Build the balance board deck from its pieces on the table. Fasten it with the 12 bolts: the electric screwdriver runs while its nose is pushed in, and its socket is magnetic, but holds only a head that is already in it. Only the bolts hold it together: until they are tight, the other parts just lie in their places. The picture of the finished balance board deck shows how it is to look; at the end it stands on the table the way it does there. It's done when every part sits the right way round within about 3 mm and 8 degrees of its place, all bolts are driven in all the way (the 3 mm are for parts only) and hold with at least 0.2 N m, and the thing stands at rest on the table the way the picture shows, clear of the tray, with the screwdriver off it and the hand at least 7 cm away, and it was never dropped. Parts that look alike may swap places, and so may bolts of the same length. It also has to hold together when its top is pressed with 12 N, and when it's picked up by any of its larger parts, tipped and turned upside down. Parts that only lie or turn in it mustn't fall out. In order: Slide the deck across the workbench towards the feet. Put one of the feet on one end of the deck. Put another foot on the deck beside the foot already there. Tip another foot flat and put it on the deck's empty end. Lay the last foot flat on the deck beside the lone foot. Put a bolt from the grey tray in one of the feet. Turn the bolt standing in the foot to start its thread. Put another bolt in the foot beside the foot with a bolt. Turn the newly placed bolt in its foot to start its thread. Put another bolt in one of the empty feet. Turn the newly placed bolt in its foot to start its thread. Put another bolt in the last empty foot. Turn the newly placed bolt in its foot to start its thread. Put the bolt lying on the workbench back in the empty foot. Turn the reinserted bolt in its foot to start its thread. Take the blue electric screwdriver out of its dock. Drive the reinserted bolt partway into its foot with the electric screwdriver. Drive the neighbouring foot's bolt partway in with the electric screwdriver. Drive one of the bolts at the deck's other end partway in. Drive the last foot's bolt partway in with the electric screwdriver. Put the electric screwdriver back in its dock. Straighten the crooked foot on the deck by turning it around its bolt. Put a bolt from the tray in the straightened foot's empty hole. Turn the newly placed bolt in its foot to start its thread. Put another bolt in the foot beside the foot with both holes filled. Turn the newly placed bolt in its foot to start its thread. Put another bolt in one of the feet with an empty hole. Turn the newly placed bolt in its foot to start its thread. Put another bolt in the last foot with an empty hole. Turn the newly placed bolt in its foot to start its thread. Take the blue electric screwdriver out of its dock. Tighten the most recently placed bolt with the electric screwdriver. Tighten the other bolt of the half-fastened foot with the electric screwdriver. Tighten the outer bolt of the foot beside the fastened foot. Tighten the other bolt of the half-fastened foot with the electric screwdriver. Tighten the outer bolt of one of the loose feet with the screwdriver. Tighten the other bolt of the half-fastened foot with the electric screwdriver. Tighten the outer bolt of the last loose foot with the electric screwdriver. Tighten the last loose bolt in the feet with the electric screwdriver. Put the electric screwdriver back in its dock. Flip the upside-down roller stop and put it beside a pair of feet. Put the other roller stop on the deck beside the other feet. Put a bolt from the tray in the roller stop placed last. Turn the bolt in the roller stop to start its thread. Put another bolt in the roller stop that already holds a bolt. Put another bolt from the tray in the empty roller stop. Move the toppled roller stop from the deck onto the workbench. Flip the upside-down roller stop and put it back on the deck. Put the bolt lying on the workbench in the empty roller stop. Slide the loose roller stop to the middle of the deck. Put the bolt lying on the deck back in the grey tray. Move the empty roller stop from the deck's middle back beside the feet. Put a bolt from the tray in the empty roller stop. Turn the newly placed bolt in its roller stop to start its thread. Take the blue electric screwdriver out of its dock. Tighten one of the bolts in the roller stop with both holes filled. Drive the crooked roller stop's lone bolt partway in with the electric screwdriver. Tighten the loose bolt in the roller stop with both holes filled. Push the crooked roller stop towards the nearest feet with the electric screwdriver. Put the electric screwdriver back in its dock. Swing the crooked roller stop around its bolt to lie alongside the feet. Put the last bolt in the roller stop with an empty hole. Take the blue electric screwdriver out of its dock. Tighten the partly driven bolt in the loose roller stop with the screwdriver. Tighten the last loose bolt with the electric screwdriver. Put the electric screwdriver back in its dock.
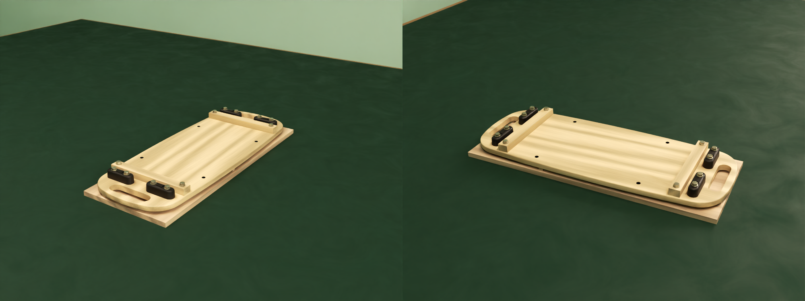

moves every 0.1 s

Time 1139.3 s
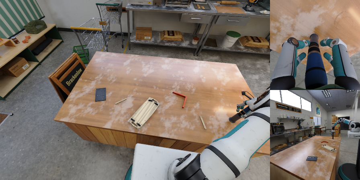C551 R697690352500600500589500454059t500462647i536488647m522530647r478530647l463488648e619585300

Rt500502499i498501499l502501499
hold
Rl502501500
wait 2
R499500499
R499501500
hold
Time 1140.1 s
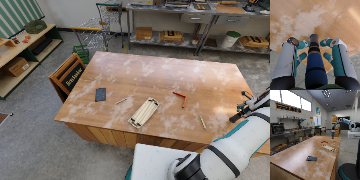C551 R697690352500600500589500454056t500464646i535489647m521529646r479529646l466489647e619585300

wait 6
Ri499500500l501500500
Rt500503500i496501500m498497500r502497500l505502500
Rt500504500i495501500m497497500r503496500
Rt500504500i495501500m497497500l506502500
Rt500504500i495502500m497496500r503496500l506502499
Rt500504500i495502500r503496500l506502499
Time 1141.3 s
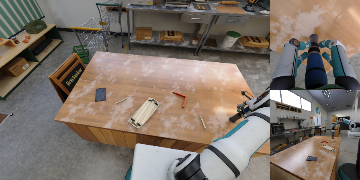C551 R697690352500600500589500454048t500468646i530490647m519526646r481526646l471491647e619585300

Rt500504500i495502500m497496500r503496500l505502500
Rt500504500i495502500m497496500r503496500l502500500
Rt500504500i495502500m497496500r503496500l499500500
Rt500499500i495502500m497496500r503496500
Ri499500500m497496500r503496500
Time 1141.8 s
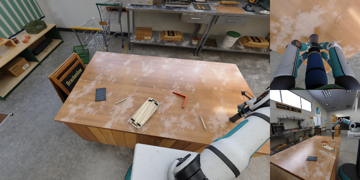C551 R697690352500600500589500454035t500472647i524493647m515520647r486520647l474492647e619585300

Rm497496500r503496500
Rm497496500r500500499
R498498499m497496500r500500499
R498494499t500509496i486505493m493490493r508489493l513504494
R498488499t500521489i471510481m483477481r518475482l528509483
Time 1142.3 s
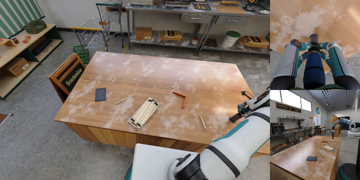C551 R697689351500600500589500454030t500472646i522493647m512516647r487517646l475492646e619585300

R499483499t500530481i460513467m476468466r525466468l540512470
R499473499t500530482i460513467m477468467r524467468l539512470
R499466499
R499462500
R499463500
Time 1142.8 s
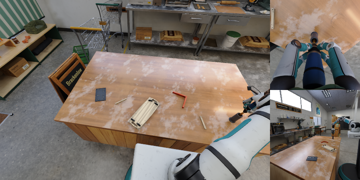C551 R697674352500600500589500454028t500474645i522493646m511516646r488517645l477493645e616578299

R499466500
R499470499
R499478498m477468468
R500484499
R499491499
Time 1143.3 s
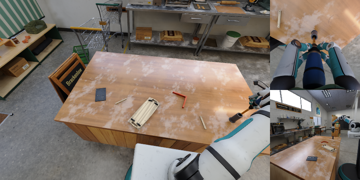C551 R697663352500600500589500454028t500474645i522493646m511516646r488517645l477493645e614573297

Ri460512468l538512470
hold
Rr523467468
hold
Rm478469469
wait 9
Rl538513470
hold
hold
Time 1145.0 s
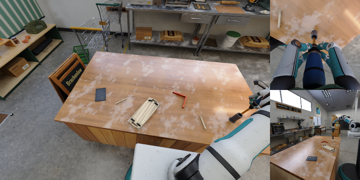C551 R697663352500600500589500454028t500474645i522493646m512515646r489517645l477493645e614573297

Rl538512470
hold
Rr523466467
hold
Rm478469470
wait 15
Rm478470471l538511470
hold
hold
Rt501529482
Rt501529482
Rt501529482
Rt501529482l538512470
Rt501529482
Rt501529482r523466466
Rt501529482
Rt501529482
Rt501529482
Rt501529482
Rt501529482
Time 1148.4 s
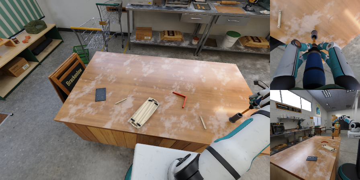C551 R697663352500600500589500454028t500474645i522493646m512515646r488516645l477493645e614573297

R495498500t501529482
R479497501t501529482m478470472
R460497503t501529482
R451496502t501529482
R451498501500499500500t501529482
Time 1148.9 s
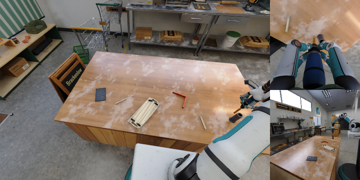C551 R681663353500600500589500454028t500474645i522493646m511516646r488516645l477493645e607562296

R453499498500498500500t501529482
R453501496500497500500t501529482i460511468
R453501496500497500500t501529482
R454502497500497500500t501529482
R455502497500497501500t501529482
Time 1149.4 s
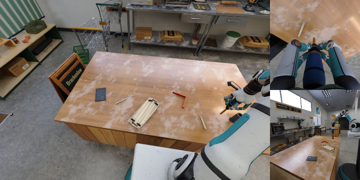C551 R656665352501600500591499459028t500474645i522493646m511516646r488516645l477493645e593549293

R455502497500497501500t501529482
R456502497500497500500t501529482
R456503497500497500500t501529482
R455503497500497501500t501529482l538511470
R454502497500497501500t501529482
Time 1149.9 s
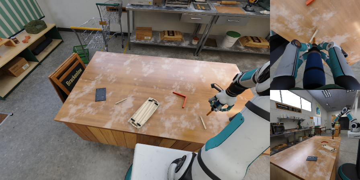C551 R632667350501600500593499464028t500474645i522493646m511516646r488516645l477493645e581541290

R454501497500497500500t501529482
R455501496500497500500t501529482
R455502495500497501500t501529482
R456503495500497501500t501529482
R457503495500497501500t501529482m479470473
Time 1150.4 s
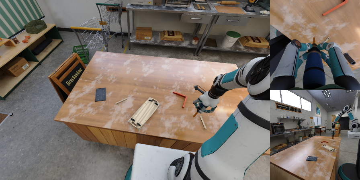C551 R608669349501600500595499470028t500474645i522493646m511516646r488516645l477493645e570536286

R458502495501497500500t501529482
R457502495501497500500t501529482
R456502495500497501500t501529482
R456502496500497501500t501529482
R457502497500497500500t501529482r524467466
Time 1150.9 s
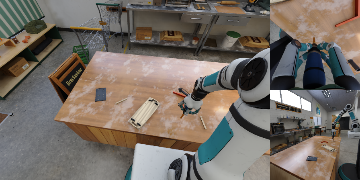C551 R584672347502600501597499475028t500474645i522493646m511516646r488516645l477493645e561533283

R456502496500497500500t501529482
R455502495500497501500t501529482i460511467
R456501495500497501500t501529482
R457501496501497501500t501529482
R457502496501497501500t501529482
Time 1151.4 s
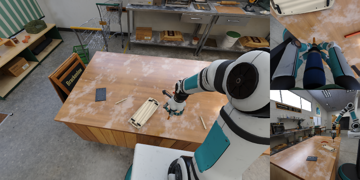C551 R560674345502600501598498481028t500474645i522493646m512515646r489516645l477493645e554531281

R457503496500497501500t501529481
R457503496500497501500t501529481
R457502497500497501500t501529481
R456502496500497501500t501529482i459512467
R456503495500497501500t501529482
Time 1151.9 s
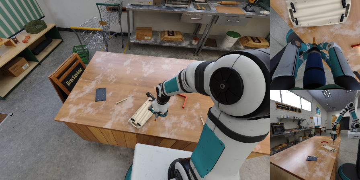C551 R539676343502600501599498486028t500474645i522493646m512516646r489516645l477493645e547532282

R457504495500497501500t501529482
R457503496500497501500t501529482
R456502496500497501500t501529482
R457502495500497501500t501529482
R467503497t501529482
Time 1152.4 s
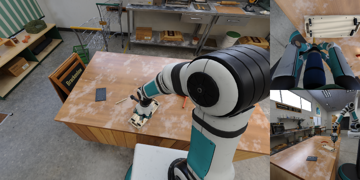C551 R513679341502600501600498492028t500474645i522493646m512516646r489516645l477493645e538534285

R479504499500499501500t501529482l537511471
R489502500t501529482
R494501499t501529482
Rt501529482
Rt501529481i459512466
Rt501529481
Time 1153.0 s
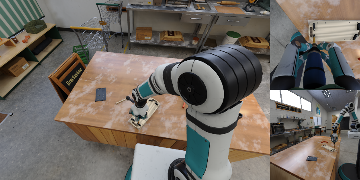C551 R508680341501600501600499493028t500474645i522493646m512516646r489516645l477493645e534535287

Rt501529482
Rt501529482
Rt501529482
Rt501529482
Rt501529482
Rt501529482
Rt501529482m479470474
Rt501529482
Rt501529482
Rt501529482
Rt501529481m479470473
Rt501529481
Rt501529481
Rt502529481
Rt502529481
Rt502529481
Rt502529481i458512465
R500498500t502529481
R500499500t502529481
R499501501t502529482i459512466
R499501501t502529482
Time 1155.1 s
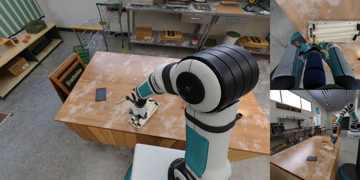C551 R507681342501600501600499493028t500474645i522493646m512516646r489516645l477493645e534535288

R499501501t502529482
R500501501t502529481i458512465
R500502500t502529481
R501502500t502529482
R501501499t502529482i459512466
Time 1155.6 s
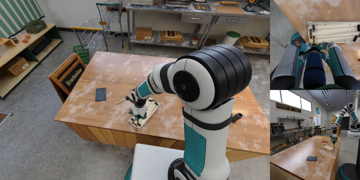C551 R507683342501600501600499493028t500474645i522493646m511516646r489516645l477493645e533536289

R501502499t502529482
R501503499t502529482
R501503499t502529481i458512465
R501504499t502529482l537510472
R501503499t502529482m480470474
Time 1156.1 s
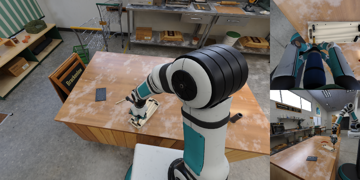C551 R507684342501600501600499493028t500474645i522493646m511516646r489516645l477493645e533537290

R501503498t502529482i459512466
Rt502529481r523467466
Rt502529481
R501503499t502529481
Rt502529481
